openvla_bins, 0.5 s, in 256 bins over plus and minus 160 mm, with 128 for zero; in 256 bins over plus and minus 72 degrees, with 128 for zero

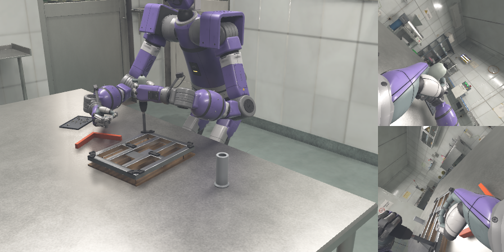R -288 -31 1611, 91 17 -38, -41 42 -81, 0, tips 18 38 106, 20 51 108, 7 43 71, -10 41 63. L -206 -163 1610, -52 -33 79, 85 -16 50, 0, tips 35 -64 103, 20 -38 67, 5 -37 67, -10 -34 62. Base. Camera 636, -1 -94 -35

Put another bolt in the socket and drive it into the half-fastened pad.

128 128 128 128 128 128 0 128 128 128 128 128 128 128 128 128 128 128 128 128 129 128 128 128 128 0 128 128 128 128 128 128 128 128 127 128 128 128 128 128 128
